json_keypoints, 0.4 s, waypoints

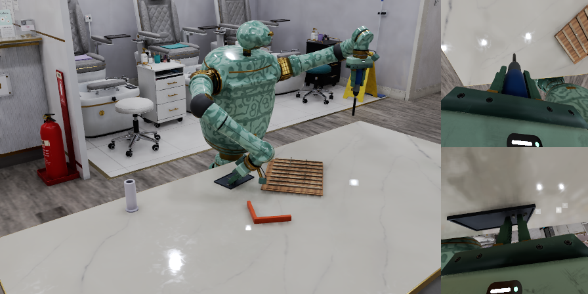R 397 -308 20, -63 -21 -75, 32 -95 0, 13. L 465 359 333, 0 0 -100, -33 -94 0, 34. Base. Camera 1645 -1312 816, -74 56 -38, 60 80 0
{"right": {"points": [472.3, -282.6, 109.8, 391.8, -292.6, 19.7, 402.5, -323.9, 19.8]}, "left": {"points": [465.1, 359.5, 452.6, 456.3, 333.5, 332.7, 474.5, 384.6, 332.5]}, "base": [0.0, 0.0, 0.000]}

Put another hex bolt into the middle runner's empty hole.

{"right": {"points": [471.9, -282.4, 108.5, 391.6, -292.4, 18.3, 402.3, -323.7, 18.4]}, "left": {"points": [464.9, 359.5, 453.6, 461.8, 349.6, 333.6, 468.5, 368.5, 333.5]}, "base": [0.1, 0.0, 0.000]}
